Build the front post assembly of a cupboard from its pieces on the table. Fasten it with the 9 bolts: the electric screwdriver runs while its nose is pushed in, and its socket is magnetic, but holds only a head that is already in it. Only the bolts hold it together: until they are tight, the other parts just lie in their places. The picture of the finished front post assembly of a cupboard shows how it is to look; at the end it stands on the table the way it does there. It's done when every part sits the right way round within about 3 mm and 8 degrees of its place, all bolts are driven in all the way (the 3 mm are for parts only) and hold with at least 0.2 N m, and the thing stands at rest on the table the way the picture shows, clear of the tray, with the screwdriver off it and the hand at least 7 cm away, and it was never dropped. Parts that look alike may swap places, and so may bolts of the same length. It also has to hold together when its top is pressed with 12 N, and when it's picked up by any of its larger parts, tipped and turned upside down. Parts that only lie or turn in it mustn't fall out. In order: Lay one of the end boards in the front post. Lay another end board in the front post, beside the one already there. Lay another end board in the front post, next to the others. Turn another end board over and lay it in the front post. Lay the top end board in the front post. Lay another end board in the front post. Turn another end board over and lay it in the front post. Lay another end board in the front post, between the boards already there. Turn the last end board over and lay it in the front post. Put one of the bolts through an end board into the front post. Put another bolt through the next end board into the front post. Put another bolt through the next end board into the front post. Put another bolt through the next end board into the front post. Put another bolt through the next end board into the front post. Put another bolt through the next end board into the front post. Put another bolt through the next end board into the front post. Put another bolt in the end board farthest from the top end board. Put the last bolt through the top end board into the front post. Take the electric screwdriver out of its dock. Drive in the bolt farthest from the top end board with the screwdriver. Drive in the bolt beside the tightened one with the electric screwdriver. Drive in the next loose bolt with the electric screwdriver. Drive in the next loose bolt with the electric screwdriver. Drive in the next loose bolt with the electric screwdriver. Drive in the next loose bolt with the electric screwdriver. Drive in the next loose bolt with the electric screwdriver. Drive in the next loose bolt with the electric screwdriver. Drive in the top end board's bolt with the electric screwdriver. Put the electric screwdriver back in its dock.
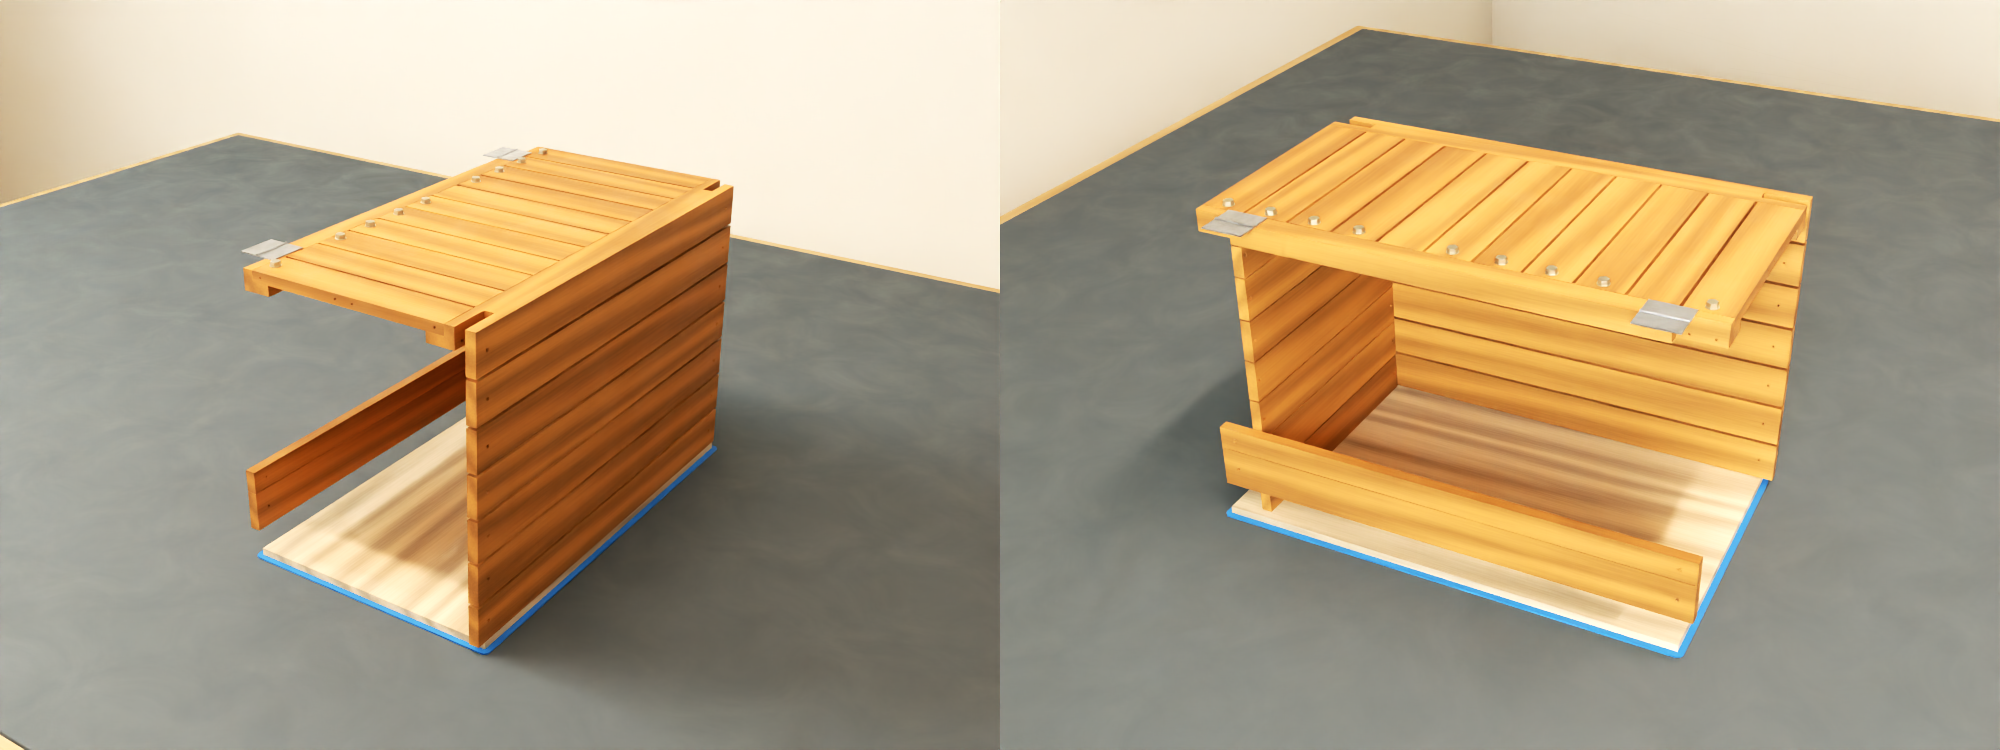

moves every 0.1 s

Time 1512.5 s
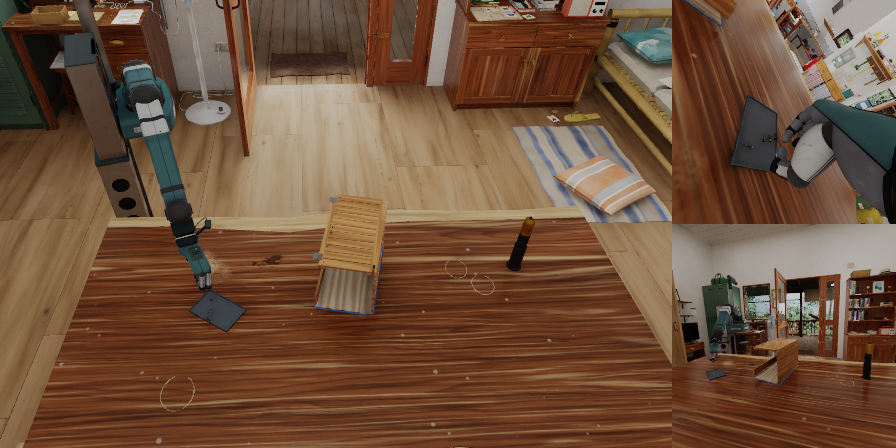C544 R401803497492598482556490418002t517534606i518560608m506543574e359702594

R497500499
R498499499500500500500
R498499499
hold
hold
B500500500
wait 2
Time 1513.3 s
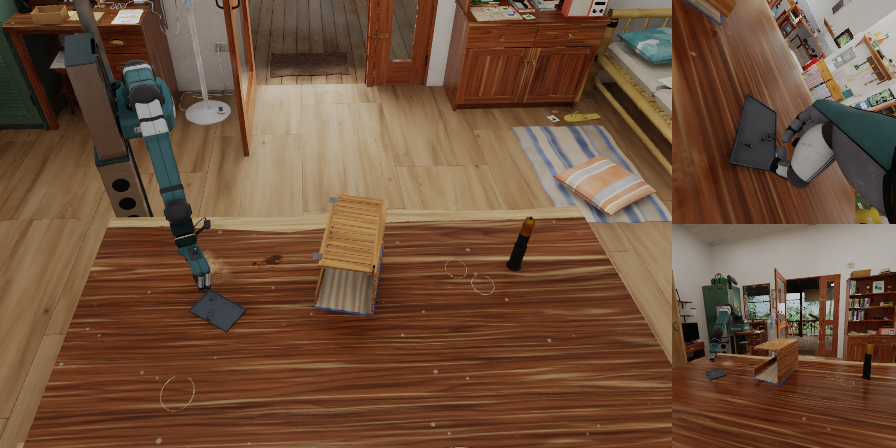C544 R401803497491598482556490418002t517534606i518560608m506543574e359702594

R501505500
R503514498
R505520497
R505521497
R504514498499499500500
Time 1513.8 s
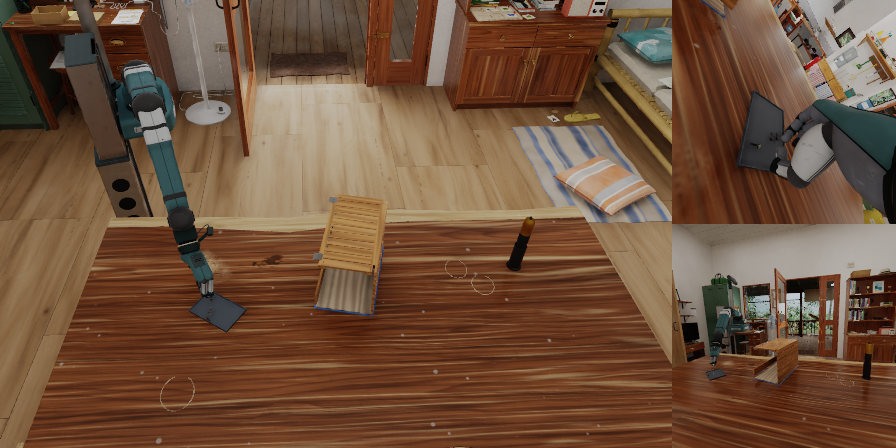C544 R403810496491598482556490418002t517534606i518560608m506543574e360710593

R502506500
hold
R500500500
hold
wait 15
R503503502
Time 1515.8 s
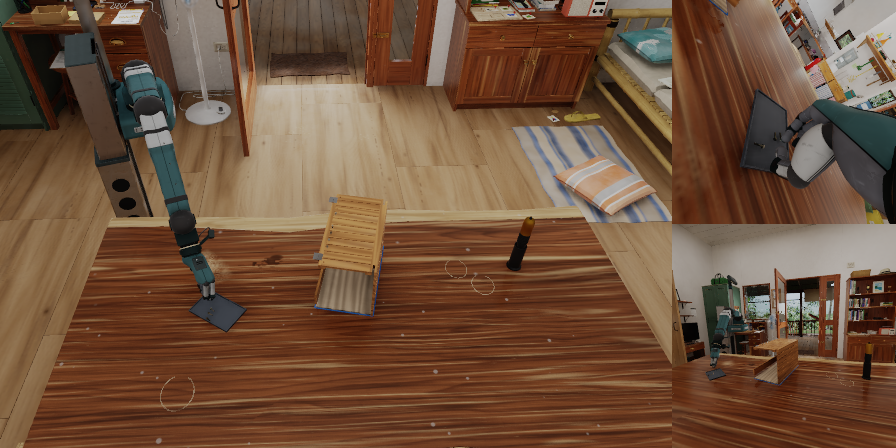C544 R403812495492598481557489418002t517534606i518560608m506543574e360711593

R507508506500499500500
R508511507
R505510505500499500500
R503509503
R502508502
